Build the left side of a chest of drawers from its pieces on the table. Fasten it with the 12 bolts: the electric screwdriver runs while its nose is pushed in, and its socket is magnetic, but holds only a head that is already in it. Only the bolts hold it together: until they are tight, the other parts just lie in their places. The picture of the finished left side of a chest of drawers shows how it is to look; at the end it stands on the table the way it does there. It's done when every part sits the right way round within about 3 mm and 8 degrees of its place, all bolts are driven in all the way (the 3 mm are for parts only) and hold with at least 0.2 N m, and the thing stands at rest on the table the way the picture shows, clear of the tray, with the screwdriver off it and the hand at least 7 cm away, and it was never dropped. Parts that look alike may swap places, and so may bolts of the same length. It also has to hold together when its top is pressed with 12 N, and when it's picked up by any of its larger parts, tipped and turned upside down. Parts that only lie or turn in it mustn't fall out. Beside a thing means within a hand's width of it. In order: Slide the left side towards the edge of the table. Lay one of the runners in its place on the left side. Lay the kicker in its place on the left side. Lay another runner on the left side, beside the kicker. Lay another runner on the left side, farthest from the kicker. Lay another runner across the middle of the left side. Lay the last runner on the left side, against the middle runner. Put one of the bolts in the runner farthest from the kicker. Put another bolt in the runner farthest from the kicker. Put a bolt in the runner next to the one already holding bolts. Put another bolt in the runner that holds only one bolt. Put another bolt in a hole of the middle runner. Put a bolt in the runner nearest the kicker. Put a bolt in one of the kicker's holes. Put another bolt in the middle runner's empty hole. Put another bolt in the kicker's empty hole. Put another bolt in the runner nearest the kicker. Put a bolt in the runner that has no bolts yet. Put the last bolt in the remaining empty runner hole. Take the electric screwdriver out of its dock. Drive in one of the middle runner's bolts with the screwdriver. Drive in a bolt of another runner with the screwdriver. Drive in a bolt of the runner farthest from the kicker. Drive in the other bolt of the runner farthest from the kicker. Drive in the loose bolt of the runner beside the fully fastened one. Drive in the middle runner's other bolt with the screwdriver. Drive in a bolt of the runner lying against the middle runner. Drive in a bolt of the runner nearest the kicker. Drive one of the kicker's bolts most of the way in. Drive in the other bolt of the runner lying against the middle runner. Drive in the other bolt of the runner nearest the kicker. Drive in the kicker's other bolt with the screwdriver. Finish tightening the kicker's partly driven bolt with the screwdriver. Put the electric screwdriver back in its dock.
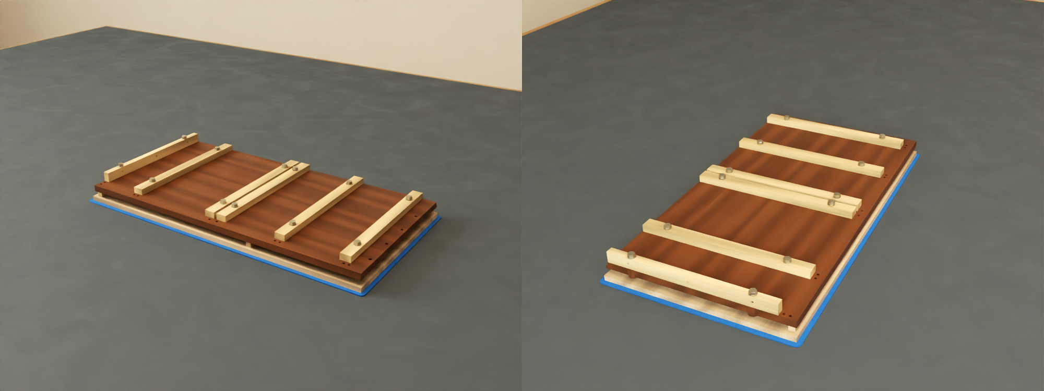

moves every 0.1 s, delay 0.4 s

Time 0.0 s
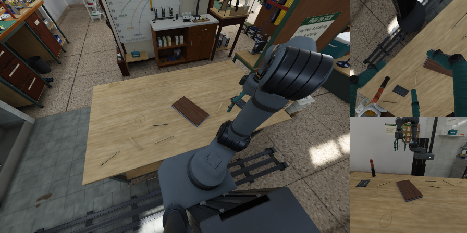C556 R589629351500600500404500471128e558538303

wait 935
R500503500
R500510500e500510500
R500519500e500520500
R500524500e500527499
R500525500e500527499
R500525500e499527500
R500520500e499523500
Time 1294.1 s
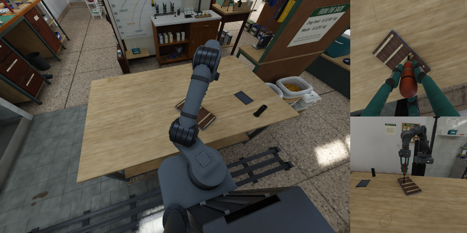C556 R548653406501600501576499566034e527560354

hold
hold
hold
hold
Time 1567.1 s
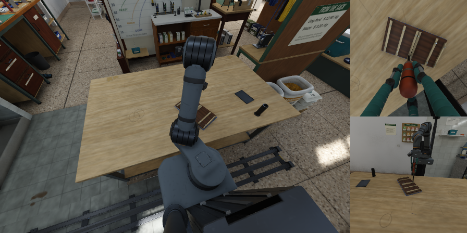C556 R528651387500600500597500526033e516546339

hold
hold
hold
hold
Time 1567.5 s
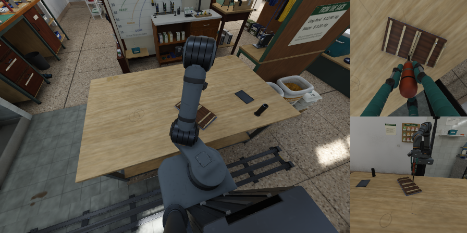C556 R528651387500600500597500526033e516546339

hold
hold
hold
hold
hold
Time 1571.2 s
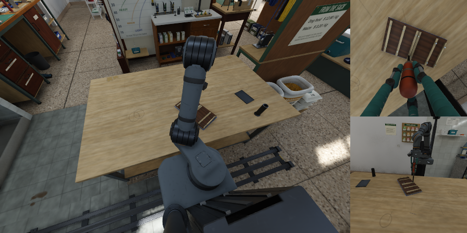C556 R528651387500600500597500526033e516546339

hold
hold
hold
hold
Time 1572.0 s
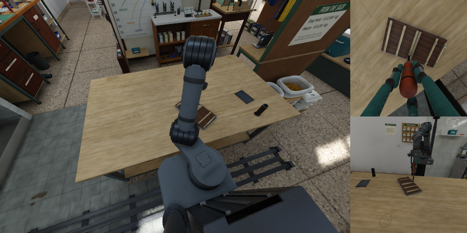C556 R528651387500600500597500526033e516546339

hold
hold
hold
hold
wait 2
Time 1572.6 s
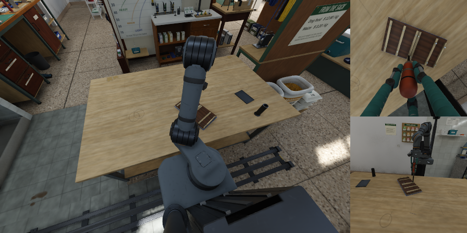C556 R528651387500600500597500526033e516546339

hold
hold
hold
hold
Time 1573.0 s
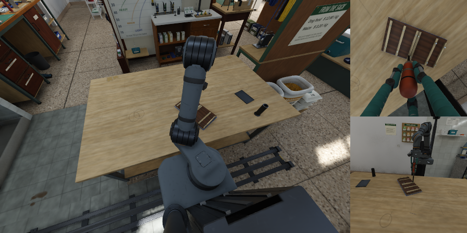C556 R528651387500600500597500526033e516546339

hold
hold
hold
hold
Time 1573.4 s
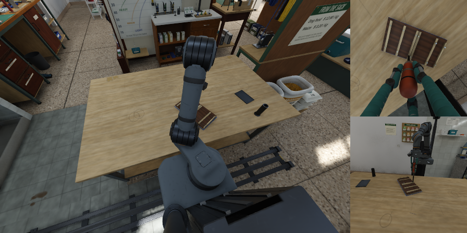C556 R528651387500600500597500526033e516546339

hold
hold
hold
hold
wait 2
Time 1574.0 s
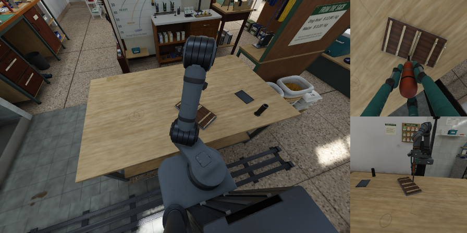C556 R528651387500600500597500526033e516546339

hold
hold
hold
hold
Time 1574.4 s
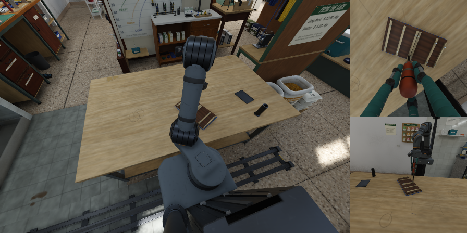C556 R528651387500600500597500526033e516546339

hold
hold
hold
hold
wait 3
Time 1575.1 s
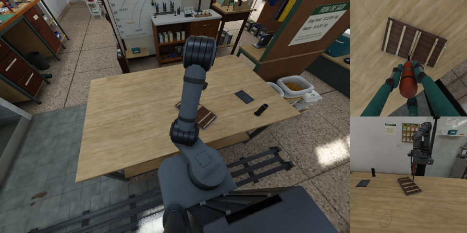C556 R528651387500600500597500526033e516546339

hold
hold
hold
hold
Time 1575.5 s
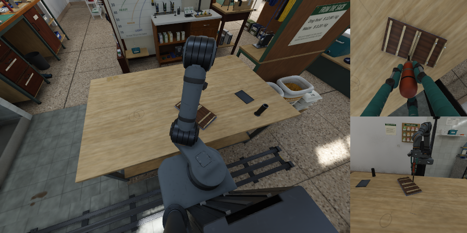C556 R528651387500600500597500526033e516546339

hold
hold
hold
hold
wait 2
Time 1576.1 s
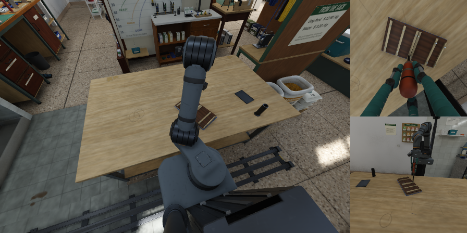C556 R528651387500600500597500526033e516546339

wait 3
R501500500
hold
hold
R500500500
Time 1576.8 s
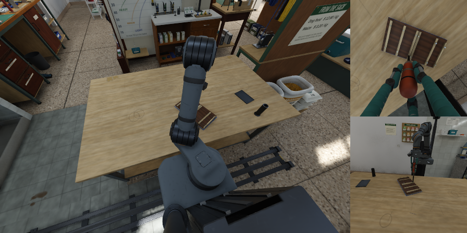C556 R528651387500600500597500526033e516546339

hold
hold
hold
hold
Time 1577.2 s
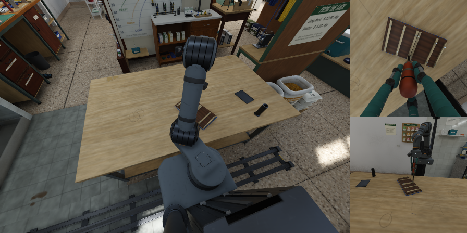C556 R528651387499600500597501526033e516546339

hold
R501500500
hold
hold
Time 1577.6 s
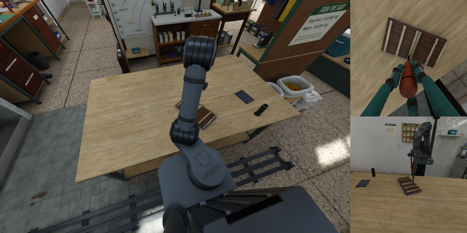C556 R528651387499600500597501526033e516546339

hold
hold
hold
hold
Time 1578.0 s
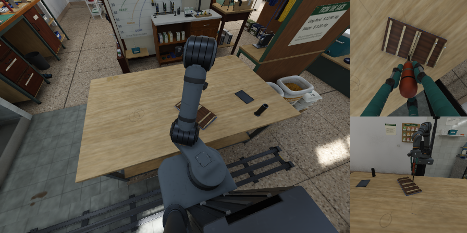C556 R528651387499600500597501526033e516546339

hold
hold
hold
hold
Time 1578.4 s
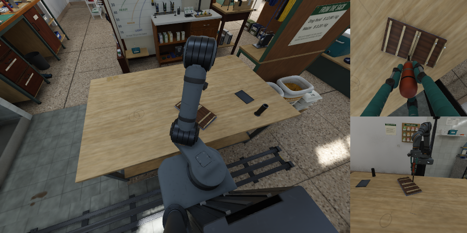C556 R528651387499600500597501526033e516546339

hold
hold
hold
hold
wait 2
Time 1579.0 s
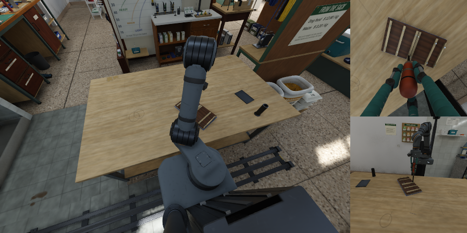C556 R528651387499600500597501526033e516546339

hold
hold
hold
hold
hold
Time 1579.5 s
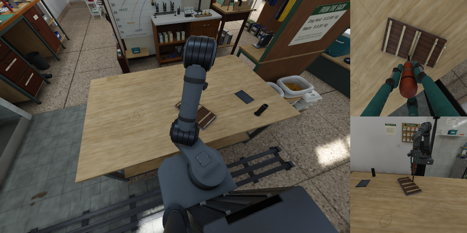C556 R528651387499600500597501526033e516546339

hold
hold
hold
hold
hold
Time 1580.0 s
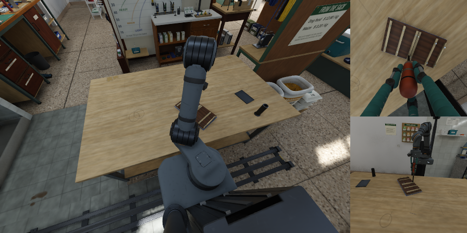C556 R528651387499600500597501526033e516546339

hold
hold
hold
hold
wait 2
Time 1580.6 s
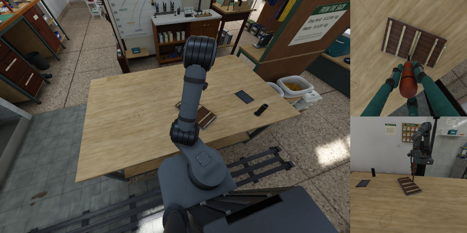C556 R528651387499600500597501526033e516546339

hold
hold
hold
hold
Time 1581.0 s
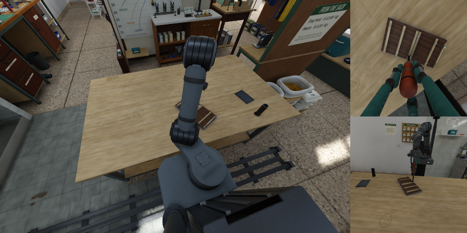C556 R528651387499600500597501526033e516546339

hold
hold
hold
hold
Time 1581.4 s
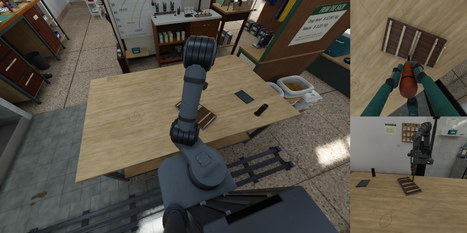C556 R528651387499600500597501526033e516546339

hold
hold
hold
hold
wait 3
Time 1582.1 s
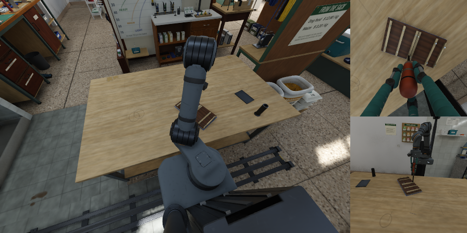C556 R528651387499600500597501526033e516546339

hold
hold
hold
hold
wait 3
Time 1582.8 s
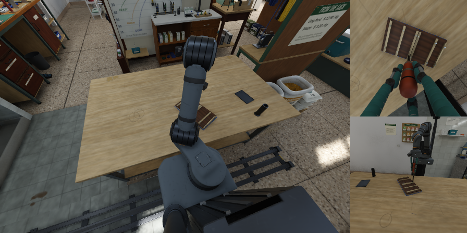C556 R528651387499600500597501526033e516546339

hold
hold
hold
hold
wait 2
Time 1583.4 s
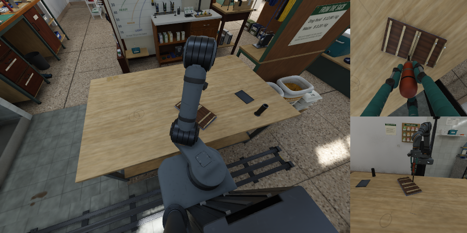C556 R528651387499600500597501526033e516546339

hold
R500502500
R500505500
R500507500
R500506501
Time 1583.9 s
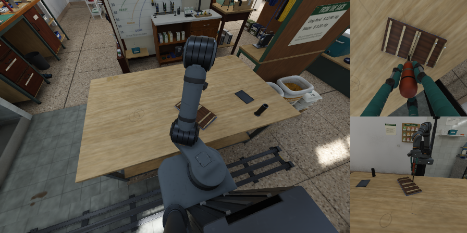C556 R528651387499600500597501526033e516546339

hold
hold
hold
hold
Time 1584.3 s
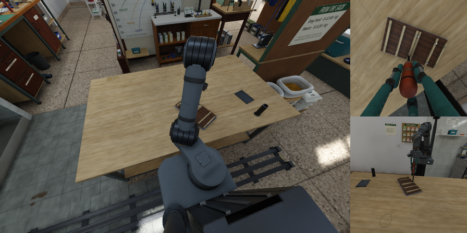C556 R528652388499600500597501526033e516547340

hold
hold
R500504500
hold
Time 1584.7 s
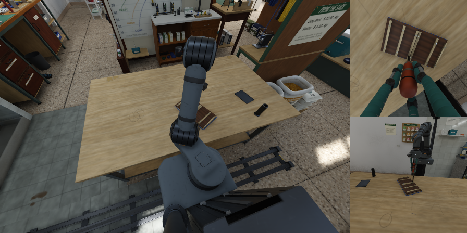C556 R528652388499600500597501526033e516547340

hold
R500504500
hold
R500504500
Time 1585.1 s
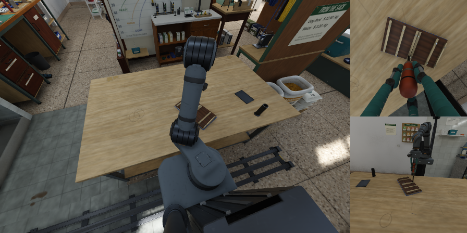C556 R528652388499600500597501526033e516547340

hold
R500505500
hold
R500504500
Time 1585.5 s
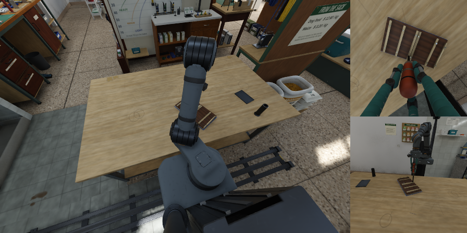C556 R528652388499600500597501526033e516547340

hold
hold
R500504500
hold
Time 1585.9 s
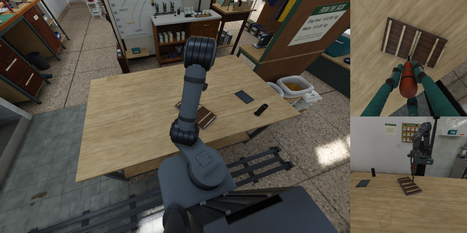C556 R528652388499600500597501526033e516547340

R500505500
hold
hold
hold
